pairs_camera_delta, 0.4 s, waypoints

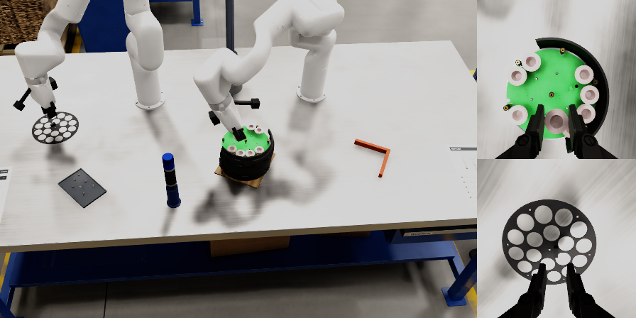R -703 -181 1808, -2 66 75, -74 -52 44, 26. L 0 -93 1623, 36 57 74, 21 72 -66, 31. Camera 1337, 2 -66 -75

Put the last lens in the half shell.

R: position x=+0 y=+0 z=+0 | L: position x=+0 y=+6 z=+7 rotation rx=+0.0 ry=+0.3 rz=-0.3 grip=-16
